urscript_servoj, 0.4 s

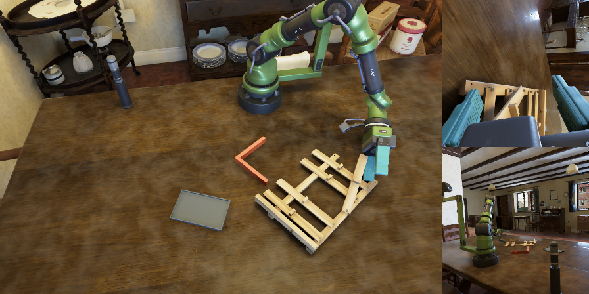R joints -35 43 16 113 -125 78 39, 443 219 824, 84 -31 -44, 41 -16 90, 91. Camera 884 -242 1508, -66 6 -74, 14 99 -4
servoj([-0.6067, 0.7526, 0.2737, 1.9659, -2.1836, 1.3571, 0.6761])
rq_move(7)

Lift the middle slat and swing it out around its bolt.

servoj([-0.5996, 0.7658, 0.2723, 1.9619, -2.1846, 1.3423, 0.6773])
rq_move(0)
